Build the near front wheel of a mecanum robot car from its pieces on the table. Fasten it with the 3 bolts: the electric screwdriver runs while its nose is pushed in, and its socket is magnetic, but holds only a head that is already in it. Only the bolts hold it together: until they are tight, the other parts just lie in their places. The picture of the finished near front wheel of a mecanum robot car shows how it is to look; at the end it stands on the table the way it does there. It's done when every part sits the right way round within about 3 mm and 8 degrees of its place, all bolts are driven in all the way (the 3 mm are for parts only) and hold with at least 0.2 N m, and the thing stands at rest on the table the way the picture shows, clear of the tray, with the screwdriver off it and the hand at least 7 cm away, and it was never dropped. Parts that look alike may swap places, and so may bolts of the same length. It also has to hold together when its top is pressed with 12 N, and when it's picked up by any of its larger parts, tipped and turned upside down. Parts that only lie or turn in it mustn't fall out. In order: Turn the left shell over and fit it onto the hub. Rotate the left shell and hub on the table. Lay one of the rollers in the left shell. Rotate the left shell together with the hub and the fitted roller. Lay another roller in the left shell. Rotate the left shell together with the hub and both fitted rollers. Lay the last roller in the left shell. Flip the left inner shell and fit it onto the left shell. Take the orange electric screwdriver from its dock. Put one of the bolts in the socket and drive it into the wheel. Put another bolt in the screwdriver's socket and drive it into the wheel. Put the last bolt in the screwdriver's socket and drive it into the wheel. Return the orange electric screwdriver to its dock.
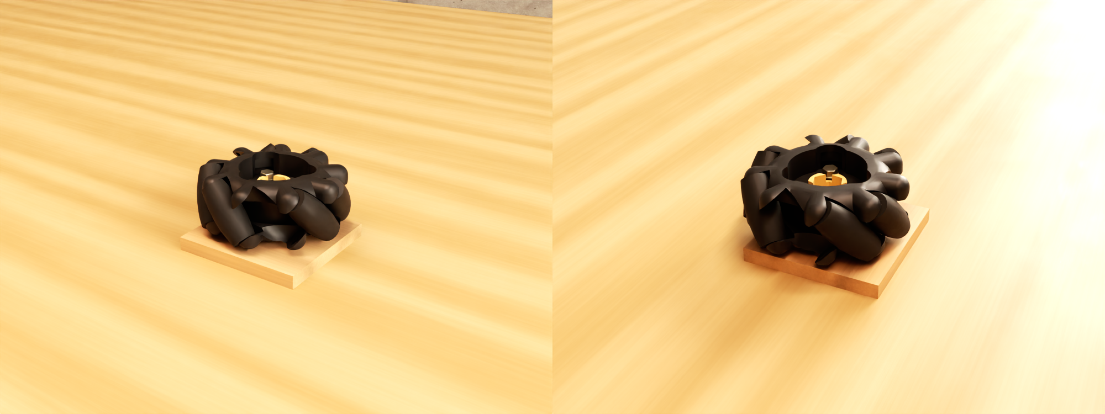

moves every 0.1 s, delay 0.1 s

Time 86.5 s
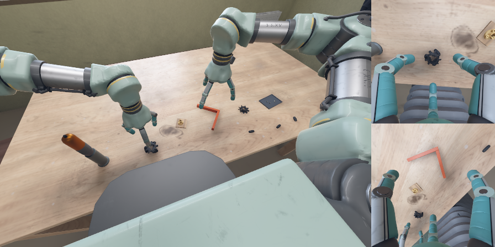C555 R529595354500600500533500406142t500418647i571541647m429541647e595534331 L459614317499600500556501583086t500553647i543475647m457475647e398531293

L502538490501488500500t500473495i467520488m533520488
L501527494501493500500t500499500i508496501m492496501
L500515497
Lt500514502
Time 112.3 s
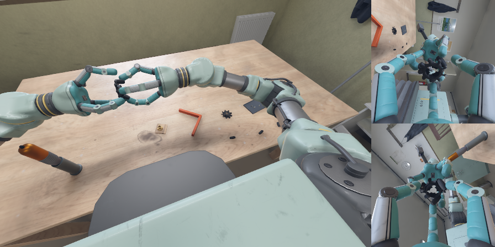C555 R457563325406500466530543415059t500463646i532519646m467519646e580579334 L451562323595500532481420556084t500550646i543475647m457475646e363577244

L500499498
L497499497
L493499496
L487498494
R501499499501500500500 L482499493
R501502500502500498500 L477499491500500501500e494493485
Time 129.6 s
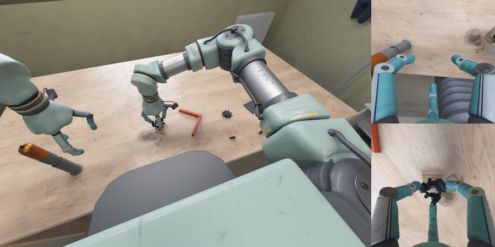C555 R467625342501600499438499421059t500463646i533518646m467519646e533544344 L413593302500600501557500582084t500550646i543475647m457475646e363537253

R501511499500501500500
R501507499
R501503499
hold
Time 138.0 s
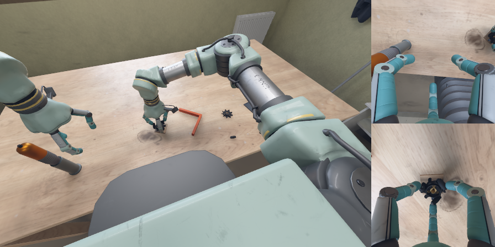C555 R467630342502600498435499424059t500464646i533519646m467519646e533549344 L413591302500600501557500582084t500550646i543475647m457475646e363536253

R501503499
R501503499
R501502499
R501502499500500499500m514491496
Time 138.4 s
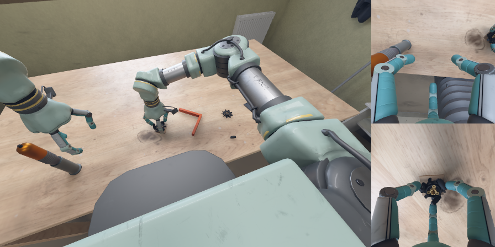C555 R467632342502600498435500424059t500464646i533519646m467519646e533550344 L413591302500600501557500582084t500550646i543475647m457475646e363536253

hold
hold
hold
Rt499510498
Rt499510498
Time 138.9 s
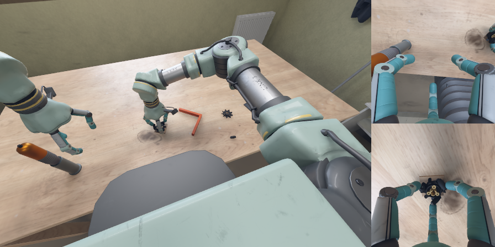C555 R467632342503600498435501424059t500463646i533519646m467519646e532550344 L413591302500600501557500582084t500550646i543475647m457475646e363536253

hold
Rt499510497
Rt499510497
Rt499510497
Rm514492496
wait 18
Rt499507498i491496497m511494497
Rt500502499i497499499m504498499
Rt500499500i501500500m499500500
Rt500498500i502501500m498501500
Rt500497500i503502500m497502500
Rt500496500i504502500m497502500
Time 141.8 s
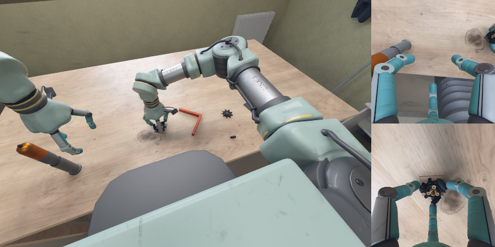C555 R467632342503600498435501424063t500461646i534519646m465520646e532550344 L413591302500600501557500582084t500550646i543475647m457475646e363536253

Rt500490500i508505500m492505500
Rm494504500
hold
hold
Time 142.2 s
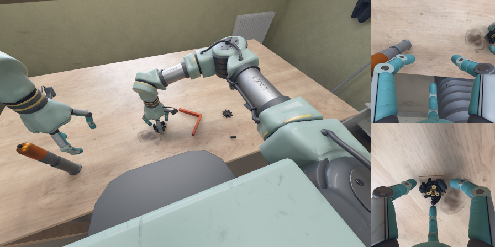C555 R467632342503600498435501424080t500452646i541524646m459524646e532550344 L413591302500600501557500582084t500550646i543475647m457475646e363536253

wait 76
L502500500
R501495499 L505504503
R501490499 L509510508
R501482499 L515519517500501500500
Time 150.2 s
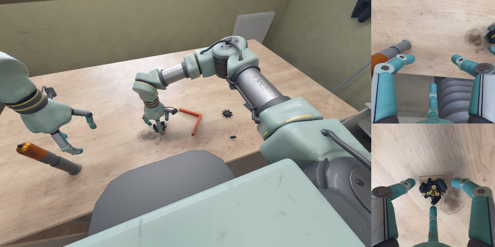C555 R467632342503600498435501424082t500451646i542524646m458524646e532550344 L413592302500600501557500582084t500550646i543475647m457475646e363536253

R503476499500500501500t500504500i496498500m504498500 L521528525
R509472498500499502500t500512500i489494500m510494500 L527536531
R519472497499498504500t500512500m510494500 L531540533500501500500
R536476494499496508500t500512500i490494500m510494500 L531540533500502500500
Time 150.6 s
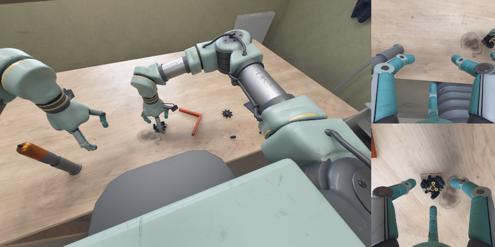C555 R467626342502600498435500424075t500455646i539523646m461523646e534545344 L419600310500600500557500582084t500550646i543475647m457475646e367540263

R551481491498494512500 L530537530
R563486489498493514500t500507498i491495498m508495498 L524530524
R569490488498492515500t500516495i480488493m520488493 L518521517
R570493488499492516500t500525490i470483485m530483485 L509511509
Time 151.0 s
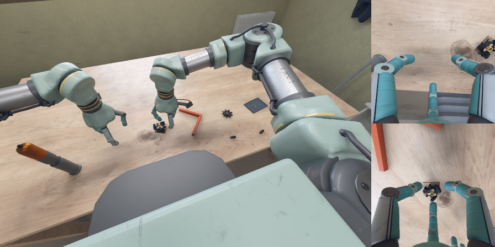C555 R481619339491600497440492420051t500467646i529517646m471517646e555543345 L429613320500600499559501581084t500550646i543475647m457475646e375548275

R570497487499492516500t500524490i472484484m528484484 L504504504
R570500487500492516500t500490505i512507506m488507506e597513460
R569503487500492516500m480512511
R569506487500492516500 L500499499
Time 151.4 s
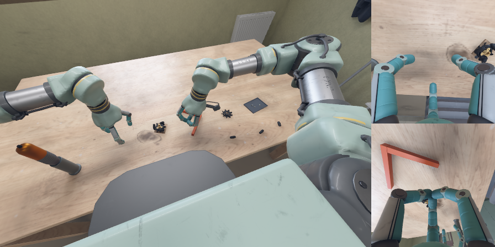C555 R502619336473596494452481415002t500488639i507502636m493503636e587548337 L429617322500600500558500582084t500550646i543475647m457475646e376551276

R569510487500492516500
R570513487501493516500t500499500
R570515487501493516500t500500499
R567518487502494515500t500499499
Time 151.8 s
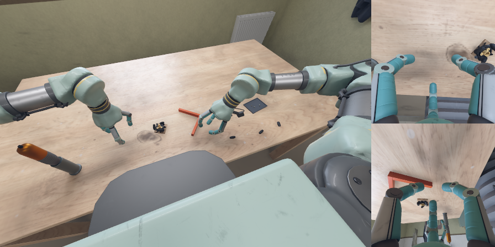C555 R525622332456589490464473411043t500471647i526515646m474515646e616553317 L429618322500600500557500582084t500550646i543475647m457475646e376552276

R561520488502494514500t500499500
R548521491502495511500
R535521494502496508500
R519518497
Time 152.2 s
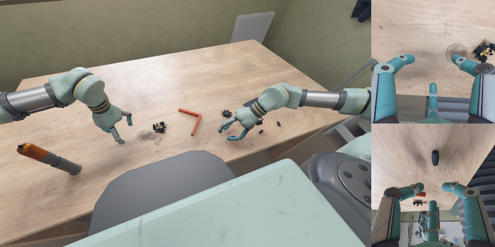C555 R545629329443581488475469408044t500470647i526515646m474515646e630554295 L429618322500600500557500582084t500550646i543475647m457475646e376552276

R509515498
hold
R500503499
R499500499500500500500
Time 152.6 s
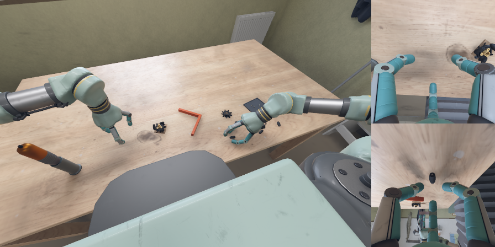C555 R550634328440579488478469408044t500470647i526515646m474515646e631554293 L429618322500600500557500582084t500550646i543475647m457475646e376552276

hold
hold
hold
hold
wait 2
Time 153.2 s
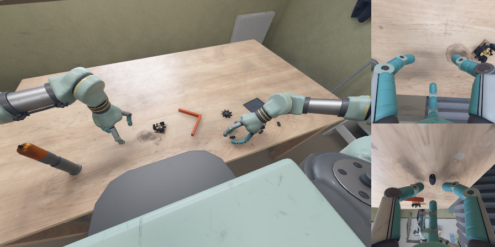C555 R550635328440579488478469408044t500470647i526515646m474515646e631554293 L429618322500600500557500582084t500550646i543475647m457475646e376552276

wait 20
L500499499
L505498502500501500500
L513498506
L528499514500502500500
L542500521501503500500
L552503526501504500500
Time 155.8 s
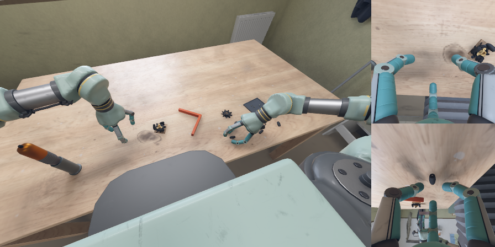C555 R550635328440579488478469408044t500470647i526515646m474515646e631554293 L433618324500600500558500581084t500550646i543475647m457475646e379552280

L557505528501505500500
L558510529500504500500
L556515528500504500500
L547519523500503500500
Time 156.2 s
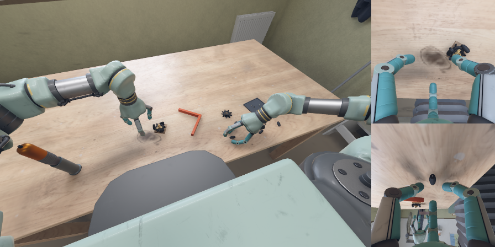C555 R550635328440579488478469408044t500470647i526515646m474515646e631554293 L450620334499600500562500578084t500550646i543475647m457475646e394553293

L536520517501503500500
L521518509
L510514503
hold
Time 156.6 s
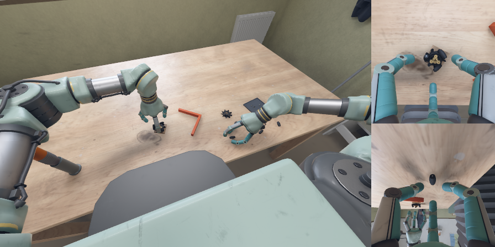C555 R550635328440579488478469408044t500470647i526515646m474515646e631554293 L464626341499600500565501576084t500550646i543475647m457475646e407558300

L501503499
L500500499
hold
hold
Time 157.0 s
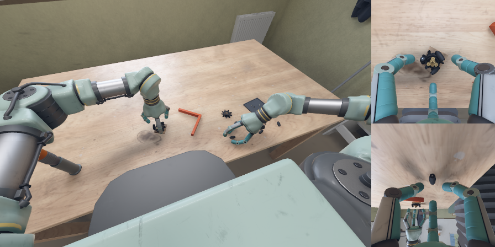C555 R550635328440579488478469408044t500470647i526515646m474515646e631554293 L465629341499600500565500576084t500550646i543475647m457475646e408559300

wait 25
L499500499
L499502499
L499506499
L499509499
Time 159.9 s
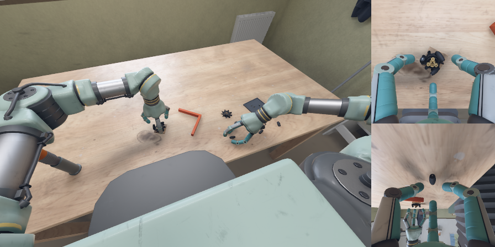C555 R550635328440579488478469408044t500470647i526515646m474515646e631554293 L465629341499600500565500576084t500550646i543475647m457475646e408559300

L499511499
L498510499
L499508499
L499506499
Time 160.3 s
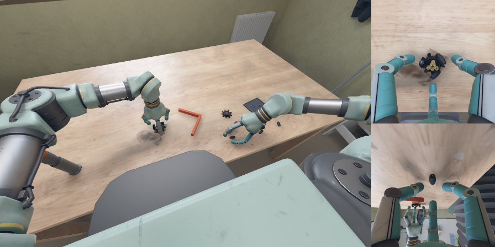C555 R550635328440579488478469408044t500470647i526515646m474515646e631554293 L464633341499600500565500576084t500550646i543475647m457475646e409562300

hold
hold
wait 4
Lt500494500i495503500m505503500
Lt500488500i490506500m510506500
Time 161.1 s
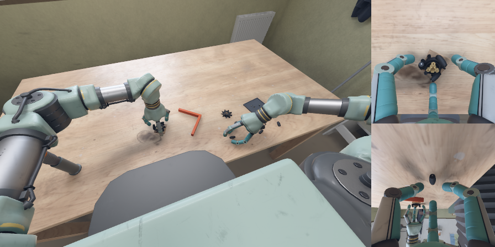C555 R550635328440579488478469408044t500470647i526515646m474515646e631554293 L464634341499600500565500576084t500550646i543475647m457475646e409563300

Lt500488500i490506500m510506500
Lt500488500i490506500m510506500
Lt500496500i496502500m503502500
Li495503499m504503499
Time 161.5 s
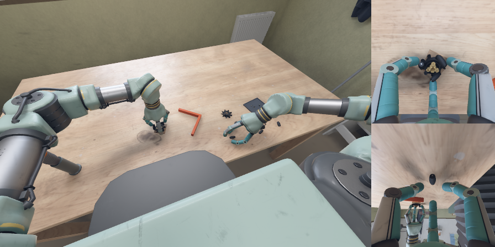C555 R550635328440579488478469408044t500470647i526515646m474515646e631554293 L464634341499600500565500576062t500538646i534480647m466480647e409563300

Lt500495498i491505497m508505497
hold
Li493504498m508504498
hold
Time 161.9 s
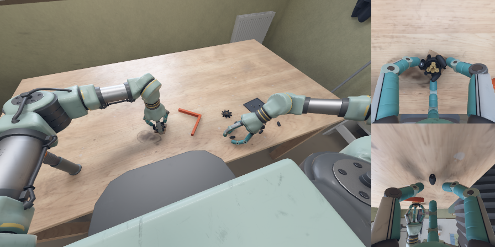C555 R550635328440579488478469408044t500470647i526515646m474515646e631554293 L464634341499600500565500576060t500538646i533481646m467482646e409563300

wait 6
L499498498500499500500
L499499498500497500500
L499499499500492500500
L499499499500487500500e501508499
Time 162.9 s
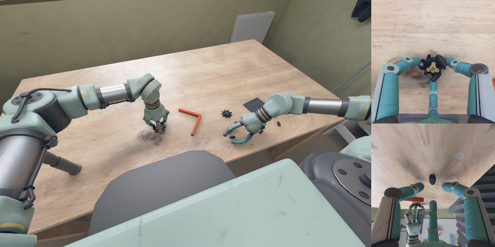C555 R550635328440579488478469408044t500470647i526515646m474515646e631554293 L464634341499600500563500577060t500538646i533481646m467481646e409563300

L500499499500481500500
L500499499500476500500
L500499499500472500500
L500499499500471500500
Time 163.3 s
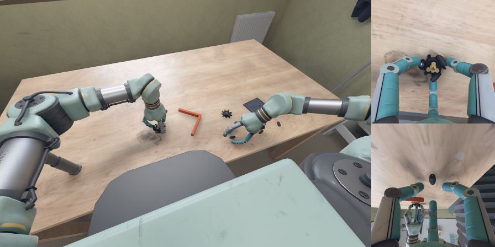C555 R550635328440579488478469408044t500470647i526515646m474515646e631554293 L464634341499600500545500589058t500537646i532482646m468482646e409565300

L499499499501470500500t500494499i492504498m508504498
L499499498501470500500
L499499498500470500500t500495500i493504499
L500498498500470500500m507504499
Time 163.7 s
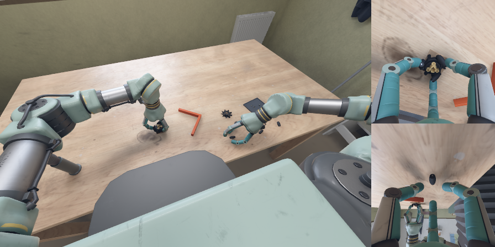C555 R550635328440579488478469408044t500470647i526515646m474515646e631554293 L464635341499600500512500599054t500535646i531483646m470483646e409568299

L500499499500470500500t500495499
L500499499500470500500
L500499499500470500500
L499499499500470500500
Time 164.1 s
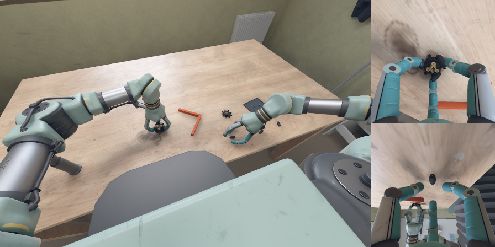C555 R550635328440579488478469408044t500470647i526515646m474515646e631554293 L464634341499600500477500597053t500535646i531483646m470483646e409570299

L499499499500470500500i492503498
L499499499500470500500
L500499499500470500500
L500499499500470500500
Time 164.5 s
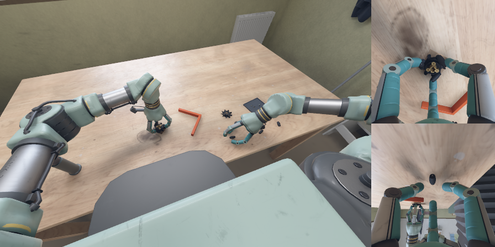C555 R550635328440579488478469408044t500470647i526515646m474515646e631554293 L464634341499600499445500584053t500535646i531483646m470483646e409573298

L500499499500470500500
L499499499500470500500
L499499498500470500500e502504500
L499499498501470500500
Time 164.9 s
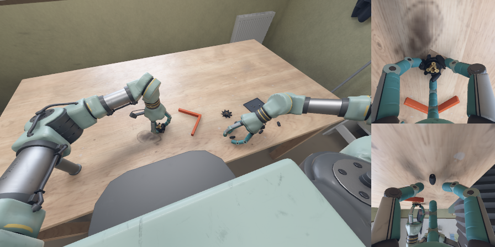C555 R550635328440579488478469408044t500470647i526515646m474515646e631554293 L464634341499600499420500560053t500535646i530483646m470483646e410575298

L499499498500472500500
L499499499500475500500e501499501
L500499499500481500500
L500499499500487500500
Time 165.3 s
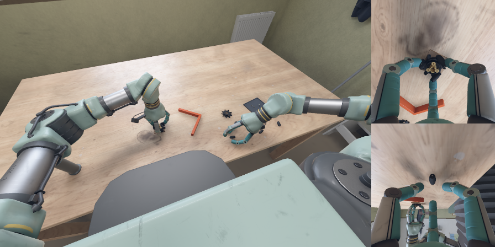C555 R550634328440579488478469408044t500470647i526515646m474515646e631554293 L464634341500600499405500532053t500535646i530483646m470483646e410576297

L500499499500493500500
hold
hold
hold
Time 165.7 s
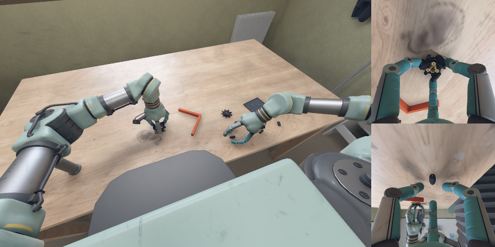C555 R550634328440579488478469408044t500470647i526515646m474515646e631554293 L464634341499600499403500524054t500535646i531483646m470483646e410576298

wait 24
Lt500498499i496502499m503502499
Lt500501500i499500500m501500500
Lt500502500i501499500m499499500
Lt500503500i502499500m498499500
Lt500504500i503498500m496498500
Lt500508500i507496500m492496500
Lt500511500i510494500m489494500
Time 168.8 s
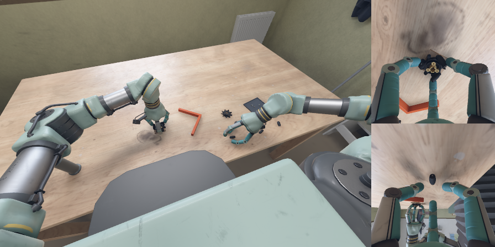C555 R550634328440579488478469408044t500470647i526515646m474515646e631554293 L464634341499600499403500524059t500538646i533481646m468481646e410576298

hold
Lt500506501i506496500
hold
hold
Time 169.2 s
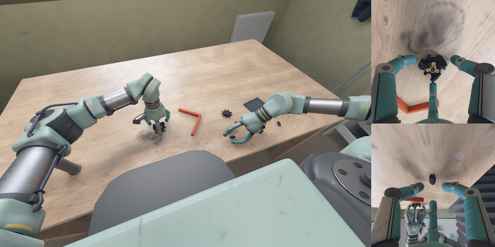C555 R550634328440579488478469408044t500470647i526515646m474515646e631554293 L464634341499600499403500524081t500549646i542476646m458476646e410576298

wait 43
Le500494502
Le499485504
Le498475506
Le499470507
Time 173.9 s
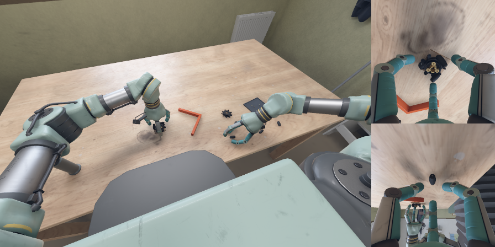C555 R550634328440579488478469408044t500470647i526515646m474515646e631554293 L464634341499600499403500524083t500550647i543475646m457475646e409574298

Le500468507
Le502469506
hold
Le503486503
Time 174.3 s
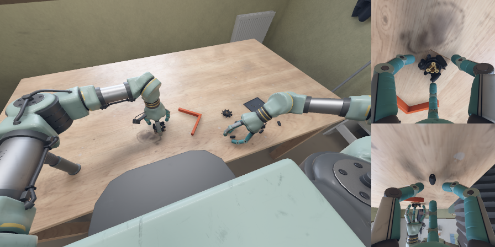C555 R551634328439579489477469408044t500470647i526515646m474515646e632555291 L466634342499600499403499525083t500550647i543475646m457475646e409563302

hold
hold
hold
hold
